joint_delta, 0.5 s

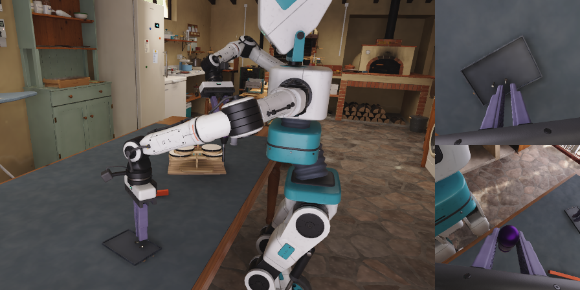R joints 121 11 -110 99 -24 56 110, 291 115 1044, -41 46 -79, 74 67 0, 35. L joints 90 76 -112 83 93 -68 -125, 419 530 788, 0 0 -100, 76 -65 0, 13. Torso joints 345. Base. Camera -5 1240 1311, 27 -92 -29, -96 -29 4

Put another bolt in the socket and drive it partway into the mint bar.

R500501501500501501500490 L491505511493500498345497 B500500500
